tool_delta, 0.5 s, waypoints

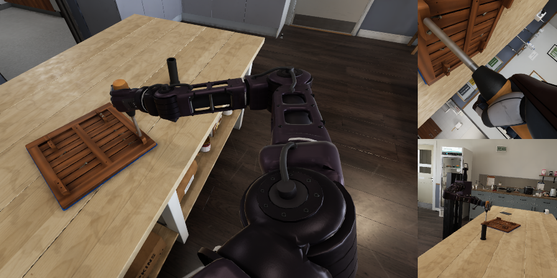R -248 359 479, -43 12 90, -87 21 -45, 0, tips 31 51 87, 17 31 69, 5 25 65, -7 21 62, -18 23 63. Base. Head -51 50. Camera 1302, 0 77 64, 100 0 0

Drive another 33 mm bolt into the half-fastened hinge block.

R505501500500500500500t498510494i500507474m499513481r498514481l499510474 B500500500
